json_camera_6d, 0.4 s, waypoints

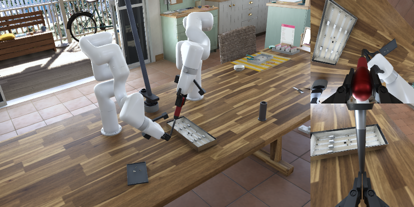R 55 171 1486, 73 46 50, 32 41 -85, 2. L 128 -14 1427, -23 91 34, -48 20 -85, 35. Camera 920, -8 -88 -46
{"right": {"position": [0.055, 0.171, 1.486], "rotation": [0.599, -0.786, -0.155, 0.320, 0.412, -0.853], "gripper": 0.002}, "left": {"position": [0.128, -0.014, 1.427], "rotation": [0.844, 0.365, -0.394, -0.484, 0.198, -0.853], "gripper": 0.035}}

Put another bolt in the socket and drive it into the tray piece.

{"right": {"position": [0.054, 0.171, 1.486], "rotation": [0.598, -0.786, -0.156, 0.319, 0.412, -0.853], "gripper": 0.001}, "left": {"position": [0.126, -0.015, 1.427], "rotation": [0.944, 0.131, 0.301, 0.229, 0.396, -0.889], "gripper": 0.000}}
